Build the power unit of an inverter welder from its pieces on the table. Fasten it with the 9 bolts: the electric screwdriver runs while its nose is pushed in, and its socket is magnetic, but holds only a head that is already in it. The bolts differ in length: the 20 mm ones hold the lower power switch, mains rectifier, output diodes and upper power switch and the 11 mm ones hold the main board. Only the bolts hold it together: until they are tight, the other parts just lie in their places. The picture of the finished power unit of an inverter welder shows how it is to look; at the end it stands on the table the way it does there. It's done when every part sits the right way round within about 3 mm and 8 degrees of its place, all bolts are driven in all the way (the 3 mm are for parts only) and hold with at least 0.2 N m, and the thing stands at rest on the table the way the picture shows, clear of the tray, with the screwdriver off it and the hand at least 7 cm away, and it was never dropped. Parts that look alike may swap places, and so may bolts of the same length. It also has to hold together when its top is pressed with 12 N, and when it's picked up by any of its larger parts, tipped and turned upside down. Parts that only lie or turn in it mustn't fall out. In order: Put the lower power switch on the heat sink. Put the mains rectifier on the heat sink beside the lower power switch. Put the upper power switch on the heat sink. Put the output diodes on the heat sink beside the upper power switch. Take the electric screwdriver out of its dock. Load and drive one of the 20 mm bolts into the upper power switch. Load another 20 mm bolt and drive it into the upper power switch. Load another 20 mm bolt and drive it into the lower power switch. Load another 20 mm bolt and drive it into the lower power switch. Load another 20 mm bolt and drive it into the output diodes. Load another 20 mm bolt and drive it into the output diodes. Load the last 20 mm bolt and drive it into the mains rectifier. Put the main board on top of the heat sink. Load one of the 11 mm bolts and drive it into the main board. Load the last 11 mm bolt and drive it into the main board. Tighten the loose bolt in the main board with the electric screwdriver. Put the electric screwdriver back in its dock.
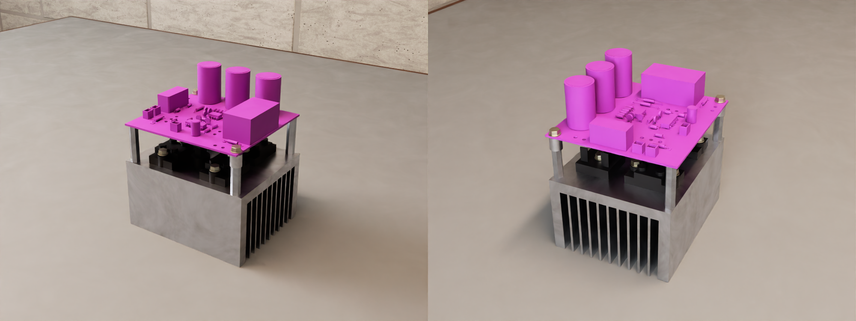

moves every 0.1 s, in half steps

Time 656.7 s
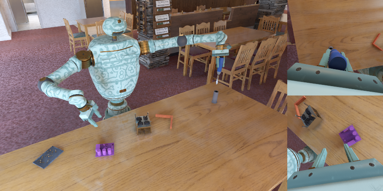C531 R429683478537591521480530407056e349637509 L643650595506594466401500483032e573611642

B500478500
hold
hold
hold
hold
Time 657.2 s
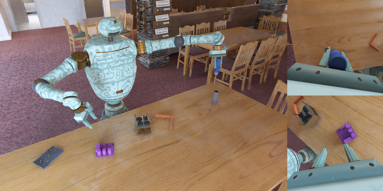C531 R424683475537591521480530407056e345637506 L638650593506594466401500483032e568611640

hold
hold
hold
hold
hold
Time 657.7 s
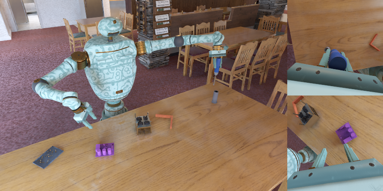C531 R424683475537591521480530407056e344637506 L638650592506594466401500483032e568611639

hold
hold
hold
hold
hold
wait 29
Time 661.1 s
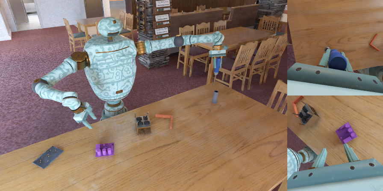C531 R424683475537591521480530407056e344637506 L637650592506594466401500483032e568611639

R496500500500500500514
R484506495499498502500
R468512491495496504500
R446522485492494509500
R426530480490492510500
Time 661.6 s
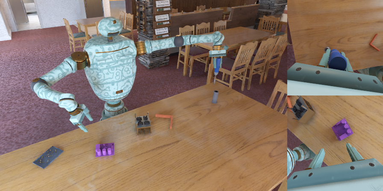C531 R415687473532593519482525405070e342637508 L638650592506594466401500483032e568611639

R411538474489492512500
R405542473488490514500
R401544471488488516500
R401544471487488518500
R401542471486490517500
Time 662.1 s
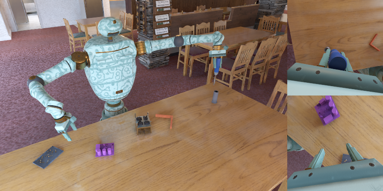C531 R391698465518598511489513401070e335635513 L637650592506594466401500483032e568611639

R400542473487490515500
R400540470488490516500
R401540471488490516500
R409538473489490515500
R422532478492490514500
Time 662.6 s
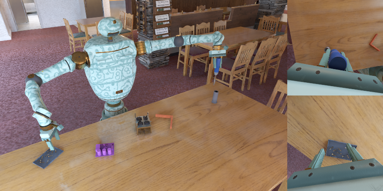C531 R366708458504600502497502400070e330634518 L637650592506594466401500483032e568611639

R444522484494494510500
R467514490496496507500
R484504495
hold
hold
hold
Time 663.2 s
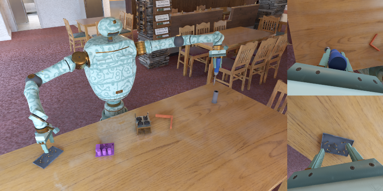C531 R360711456500600500500500400070e330634518 L637650592506594466401500483032e568611639

hold
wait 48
Re499512506
Re498520508
Re498524508
Re500522507
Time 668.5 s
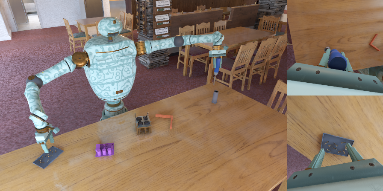C531 R360711456500600500500500400070e329638519 L637650592506594466401500483032e568611639

R500500500e502524508
Re502524508
hold
hold
hold
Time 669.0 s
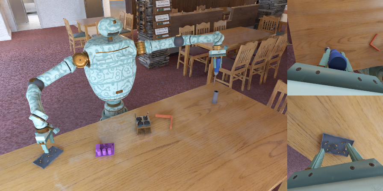C531 R360711456500600500500500400070e330642520 L637650592506594466401500483032e568611639

hold
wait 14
R497500501500500500460
R497504498500500500460
R493508492500500500460
R486518480498502499479
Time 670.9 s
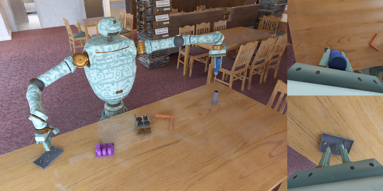C531 R359712455500600500500500400025e330643520 L637650592506594466401500483032e568611639

R478530469
R474538464
R475540463
R478534469
R483524477499502502500
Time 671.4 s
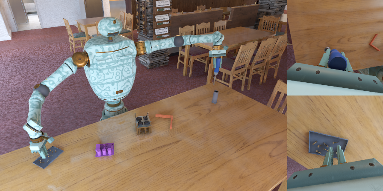C531 R354721447501600500499500400013e338651516 L637650592506594466401500483032e568611639

R489512487
hold
hold
hold
hold
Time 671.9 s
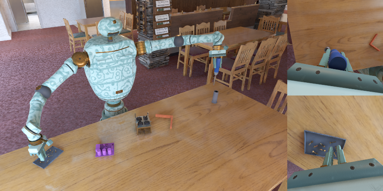C531 R352722445500600500498500400013e340652515 L637650592506594466401500483032e568611639

hold
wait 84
R499500502500500500503
R496504500
R491510499500502500495
R488518500
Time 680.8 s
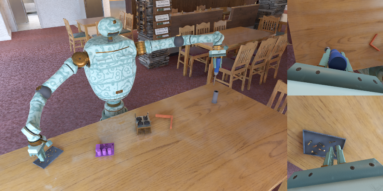C531 R351724445500600500497500400011e341652515 L637650592506594466401500483032e568611639

R487522502498502499500
R488524500498504499500
R491520499
R496514500
R497508501
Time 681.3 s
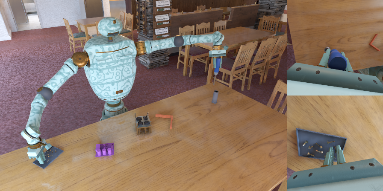C531 R349729445500600499495499400011e342655515 L637650592506594466401500483032e568611639

R499504502
hold
hold
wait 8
R498502499
R498504499
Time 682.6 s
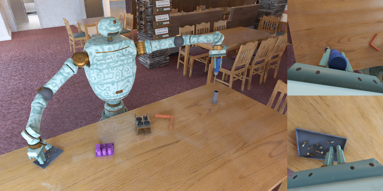C531 R349730445500600499495499400011e343655515 L637650592506594466401500483032e568611639

R499504502
R499504502
R499504502
R500504500
R499504502
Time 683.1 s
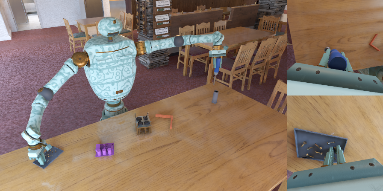C531 R349731445500600499495499400011e343656515 L637650592506594466401500483032e568611639

hold
R499504502
R500500500
hold
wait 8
R497500501500500500489
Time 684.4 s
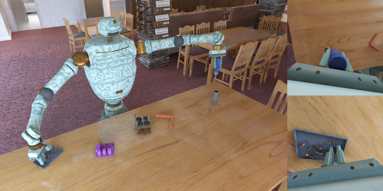C531 R349731445500600499495499400009e343656515 L637650592506594466401500483032e568611639

hold
hold
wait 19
R497496501 L494496499
R497490501 L483496493500502500500
R500482500 L470496485500504500500
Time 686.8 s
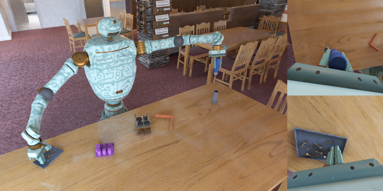C531 R349730445500600499496499400003e343655515 L636650591506594466401500484032e568611641

R503472502501502498500 L448496475500508500500
R509464505502506497500 L429496464500512500500
R521464512506516494500 L415496456502514501500
R536468521510526490500 L408496452502514501500
R556474530516538484500 L406496451501514503500
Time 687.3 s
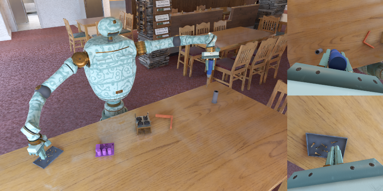C531 R353722447504600502485503401003e339652516 L618650582504594467400501493032e567614650

R570480538518548480500 L405496452499514502500
R579484543520554477500 L405496452499516502500
R581486544521554475500 L405496452502516501500
R582484542521554475500 L406494451502514501500e502488489
R583482541523556476500 L404496450502514501500
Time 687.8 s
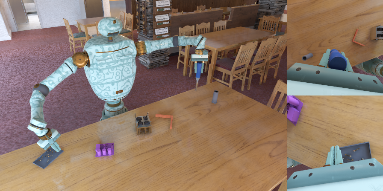C531 R373718457526596512445525420003e336650518 L594649569499595467400501506032e566614651

R583482541525556477500 L406498451501514503500
R583486541526554478500 L408500452501514503500
R582484542530550480500 L408498452500516500500
R581482544534548480500 L405496452500516500500e504480465
R581480544540546482500 L403494451499514502500
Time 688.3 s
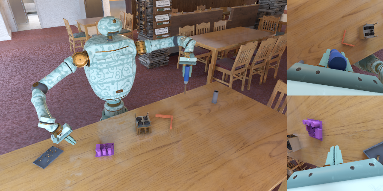C531 R394713468549586516423551462003e333649521 L570649556495595468402501519032e568611644

R584482543543544481500 L403494451499514502500
R584484542543542481500 L406498451500514500500e501476445
R583482541544542484500e500518500 L406496451500514500500
R581480540544542484500 L405494452499514502500e495472437
R580482541544542484500 L407496453499514502500
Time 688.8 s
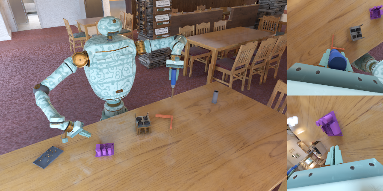C531 R416709479568569524427567515003e335653521 L546650543490595470405500530032e568606630

R580476537545540482500 L408490452499514502500
R580480541548536484500 L407496453499514502500
R580480541554530487500 L409494450499514502500
R578480540555524488500 L410494448499514502500
R578480540556522486500 L409494450497514501500e469478422
